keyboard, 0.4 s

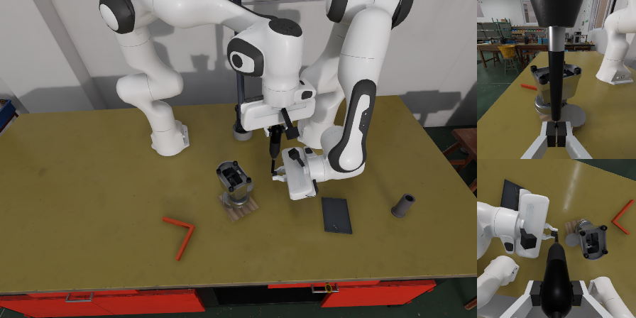R 87 493 552, 0 100 -1, -96 0 -28, 32. L 98 697 551, -99 15 -3, -3 0 100, 2. Camera 884, -3 74 67, 100 4 0

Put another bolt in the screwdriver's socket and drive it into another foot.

R> f3 x32 L> x2
